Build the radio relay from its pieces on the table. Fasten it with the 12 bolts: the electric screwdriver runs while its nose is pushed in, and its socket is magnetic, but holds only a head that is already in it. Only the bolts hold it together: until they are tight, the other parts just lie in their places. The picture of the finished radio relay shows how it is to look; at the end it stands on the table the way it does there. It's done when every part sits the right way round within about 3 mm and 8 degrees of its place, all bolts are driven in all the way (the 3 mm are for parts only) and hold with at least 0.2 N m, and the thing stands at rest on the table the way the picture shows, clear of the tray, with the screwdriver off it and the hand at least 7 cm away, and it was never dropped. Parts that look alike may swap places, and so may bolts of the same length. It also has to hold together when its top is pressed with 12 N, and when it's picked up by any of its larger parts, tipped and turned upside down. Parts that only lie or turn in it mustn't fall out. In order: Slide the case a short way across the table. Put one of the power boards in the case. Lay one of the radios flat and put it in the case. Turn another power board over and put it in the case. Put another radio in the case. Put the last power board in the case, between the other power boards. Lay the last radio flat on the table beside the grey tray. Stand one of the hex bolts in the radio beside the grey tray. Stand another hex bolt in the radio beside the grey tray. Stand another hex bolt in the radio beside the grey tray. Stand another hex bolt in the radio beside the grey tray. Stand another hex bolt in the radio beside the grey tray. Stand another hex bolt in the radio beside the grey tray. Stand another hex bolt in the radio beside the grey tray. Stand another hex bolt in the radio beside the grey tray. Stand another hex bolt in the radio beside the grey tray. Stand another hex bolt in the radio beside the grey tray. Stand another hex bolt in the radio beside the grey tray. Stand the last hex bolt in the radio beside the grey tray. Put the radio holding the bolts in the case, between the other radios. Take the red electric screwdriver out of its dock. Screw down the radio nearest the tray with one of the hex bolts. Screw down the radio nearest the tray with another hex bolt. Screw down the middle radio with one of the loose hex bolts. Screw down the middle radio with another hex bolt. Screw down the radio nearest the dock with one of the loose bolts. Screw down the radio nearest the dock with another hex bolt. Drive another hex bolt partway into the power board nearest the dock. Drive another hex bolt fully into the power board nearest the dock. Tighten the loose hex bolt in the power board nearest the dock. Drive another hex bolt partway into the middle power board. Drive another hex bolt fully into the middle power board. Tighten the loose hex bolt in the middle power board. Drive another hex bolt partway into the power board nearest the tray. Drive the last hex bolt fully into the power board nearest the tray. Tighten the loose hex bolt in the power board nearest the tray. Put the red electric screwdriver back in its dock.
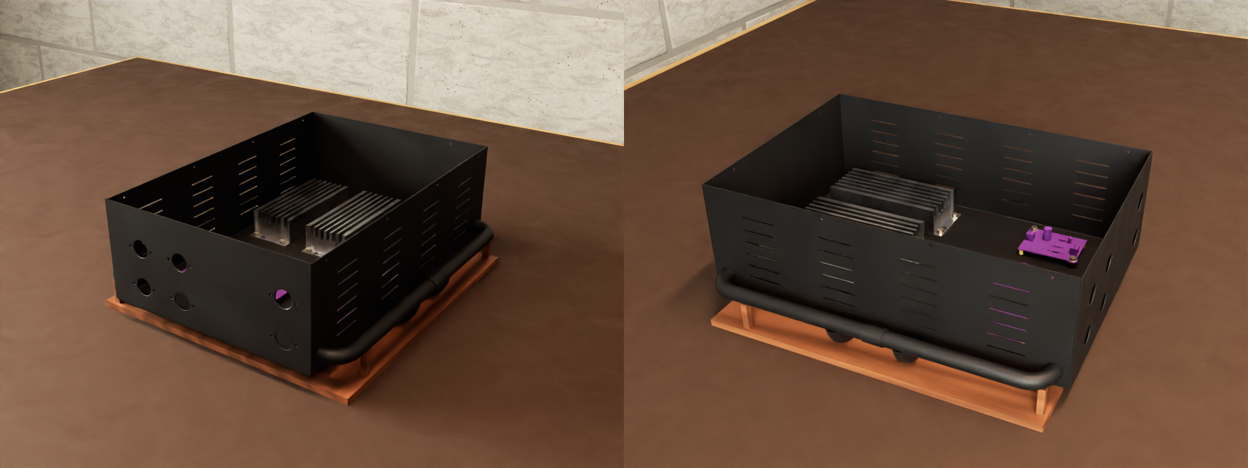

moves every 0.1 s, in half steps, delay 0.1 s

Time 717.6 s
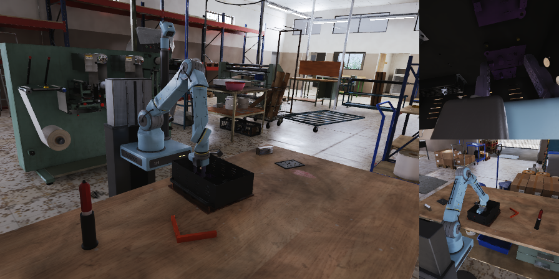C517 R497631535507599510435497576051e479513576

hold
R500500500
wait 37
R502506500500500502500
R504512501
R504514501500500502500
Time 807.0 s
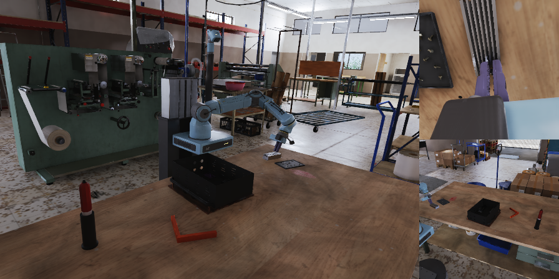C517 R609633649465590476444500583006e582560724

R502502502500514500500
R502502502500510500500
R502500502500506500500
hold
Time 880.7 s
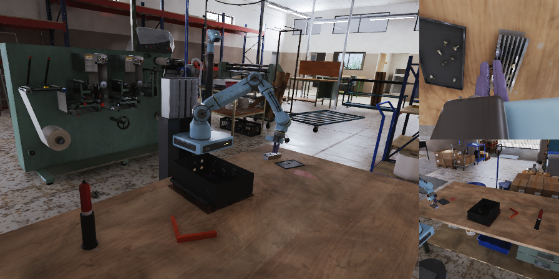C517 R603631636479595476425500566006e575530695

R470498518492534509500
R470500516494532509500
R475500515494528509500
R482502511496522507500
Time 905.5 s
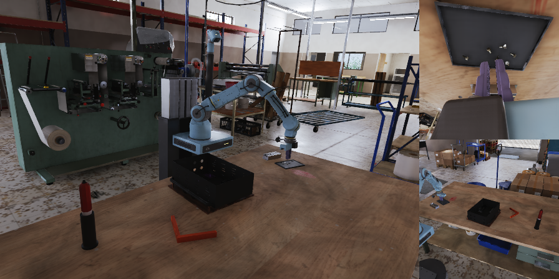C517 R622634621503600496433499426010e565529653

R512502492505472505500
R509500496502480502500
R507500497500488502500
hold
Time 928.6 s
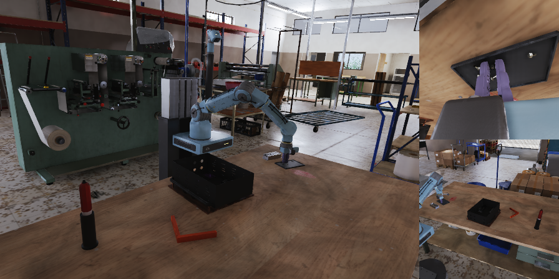C517 R616641621500600500595500533010e550540624

hold
R500500500500500500497
hold
hold
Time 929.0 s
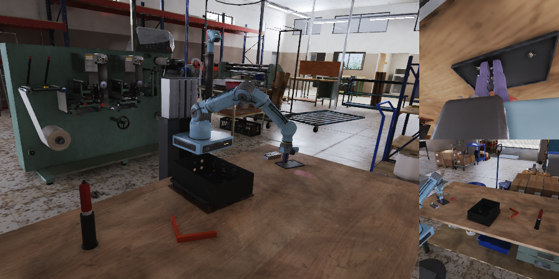C517 R616641621500600500595500532006e550540624

hold
hold
hold
Re509490516
hold
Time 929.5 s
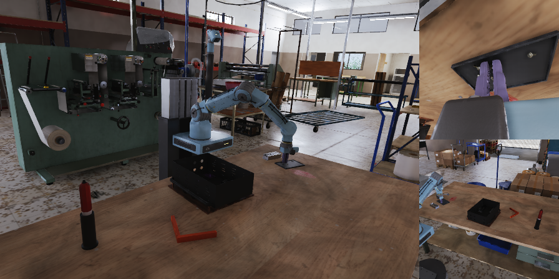C517 R616641621500600500595500532006e550540624

hold
hold
hold
hold
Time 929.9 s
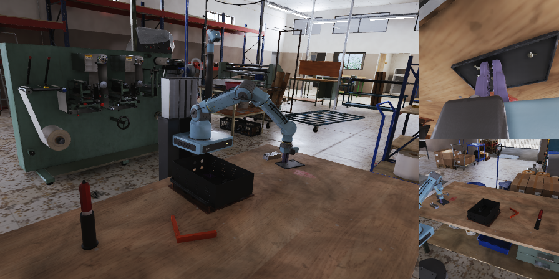C517 R616641621500600500595500532006e552539626

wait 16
R500490500
R500480500
R497476505502508500500
R496478511506520501500
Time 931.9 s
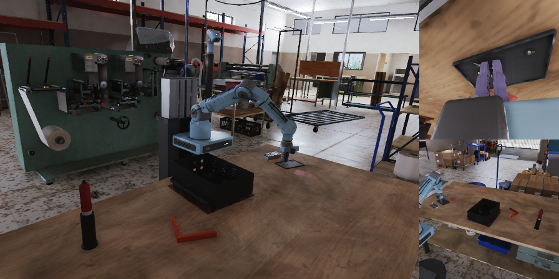C517 R616638621500600500595500532006e551537626

R496484518510528502500
R496490522512532502500
R493496523512534502500
R493496525510536502500
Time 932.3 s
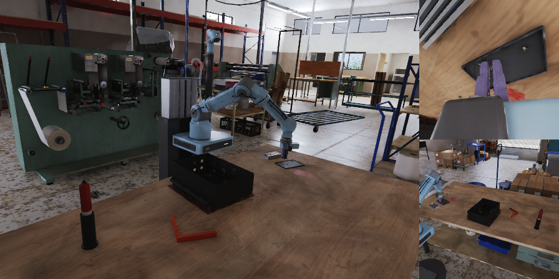C517 R615635625500600506599500514006e550535627

R495496525510536500500
R495496525512534500500
R494496521513534498500
R496494522511536498500
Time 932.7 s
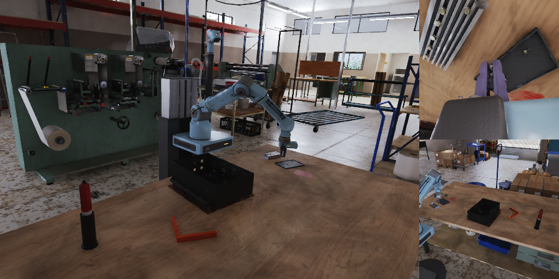C517 R613634630502599514599500487006e548533627

R496494522511536498500
R495494524511534496500
R493496523509534496500
R496496522509534494500
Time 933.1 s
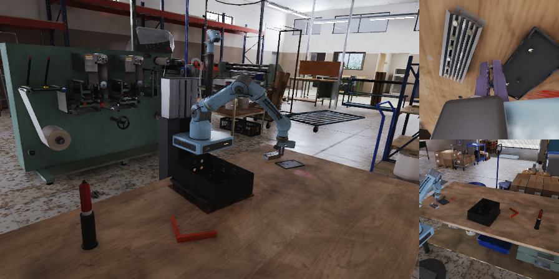C517 R612633635508597521592500461006e545531626

R498496522509534494500
R496496520509534494500
R496496522509534494500
R496496520510536492500
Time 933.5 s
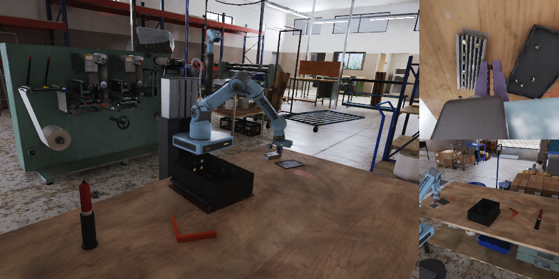C517 R611632640519595524579500439006e542527627

R496496520508536491500
R496494520505534493500
R498494518505530493500
R499498514505524493500
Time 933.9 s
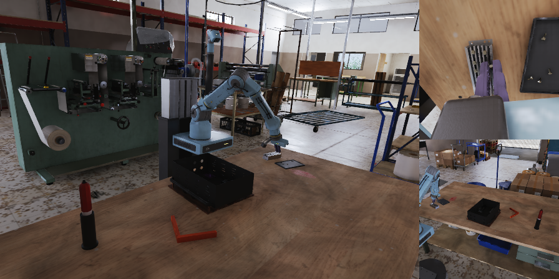C517 R611631644531592523560500420006e540523629

R498506508503516495500
R499514506500508498500
R502514502
R500510500
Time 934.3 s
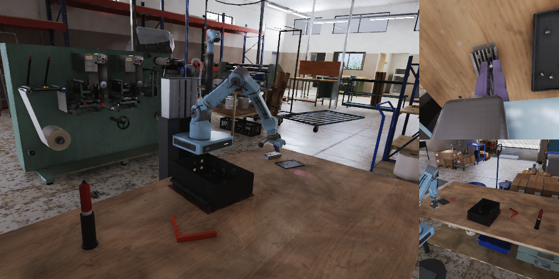C517 R610632646537591520549500413006e541522631

hold
R500502500
hold
hold
hold
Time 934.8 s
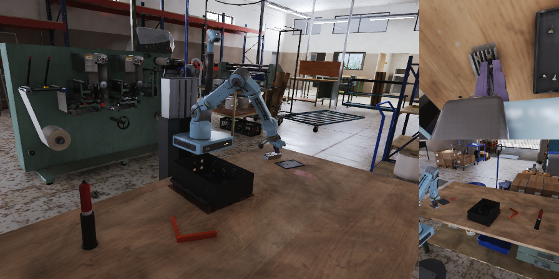C517 R610633646537591520549500413006e542523631

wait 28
R500500500500500500504
hold
hold
hold
R500494502
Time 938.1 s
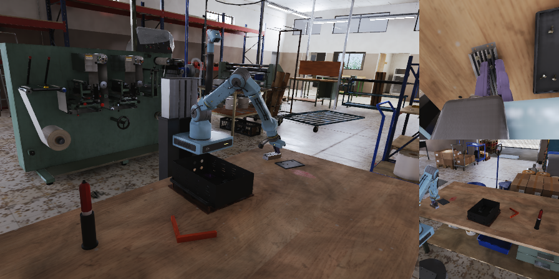C517 R610633646537591520549500413010e542523631

R500486502
R500484490497498505500
R507492465493492513500
R515500444490486518500
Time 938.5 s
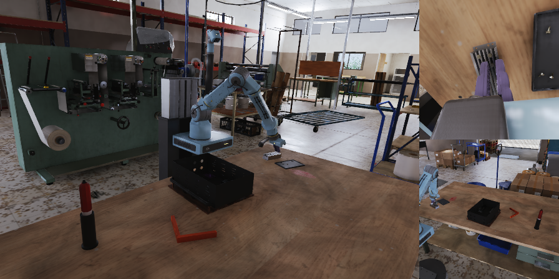C517 R610631646535591520549500413010e541521632

R516508432485482524500
R519510424483480525500
R521510425481482525500
R519510426481484523500
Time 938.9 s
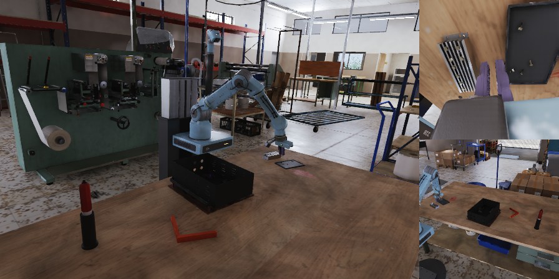C517 R614632632518597514560500420010e547525632

R515508434484484519500
R511506445487486516500
R507504465490492510500
R503502484493496505500
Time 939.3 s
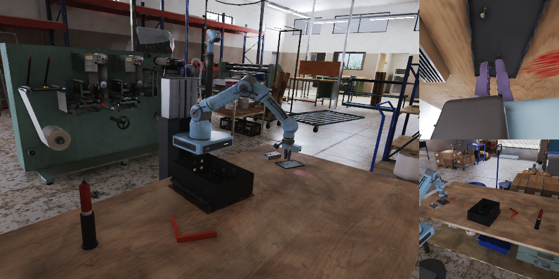C517 R617634617502600503569501427010e554533634

R501502494
hold
hold
hold
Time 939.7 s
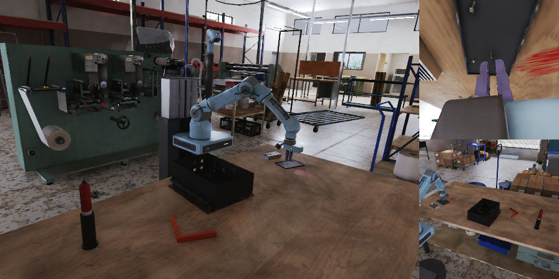C517 R618634615500600500570500428010e556534634

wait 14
R498508500
R498518500
R498524500
R498524500
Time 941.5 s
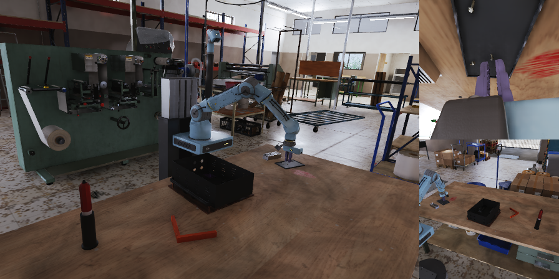C517 R618637615500600500570500428010e556535634

R498520500
R500514500
R500506500
R500502500500500500497
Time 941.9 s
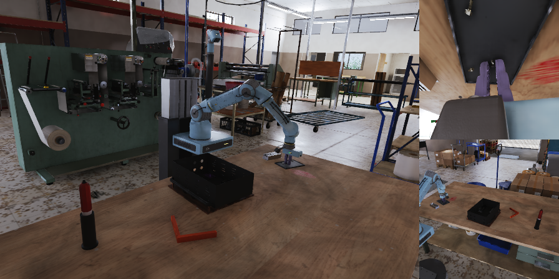C517 R617640615500600500570500428010e557537633

R500502500500500500504
hold
R500500500500500500505
hold
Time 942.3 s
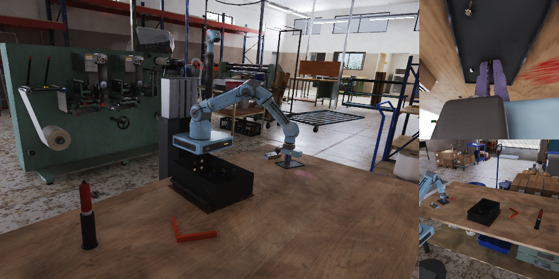C517 R617641615500600500570500428006e557537633

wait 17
R500494500
R500484500
R496476511497502504500
R485472532490504510500
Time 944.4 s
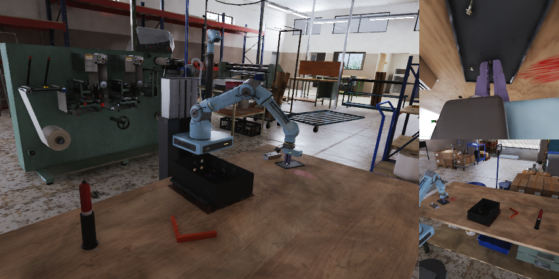C517 R617639615500600500570500428006e557536634

R477476555484506519500
R470484569479508524500
R466488577476510526500
R468486577476510526500
